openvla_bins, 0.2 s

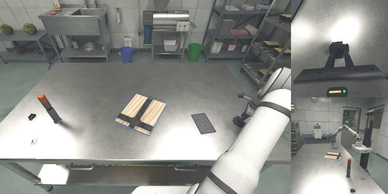R 597 126 860, -2 63 78, 59 -62 52, 28. Base. Head 0 43. Camera 731, 0 -73 -69

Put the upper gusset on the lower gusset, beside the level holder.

128 130 130 128 128 128 65 128 128 128 128 128
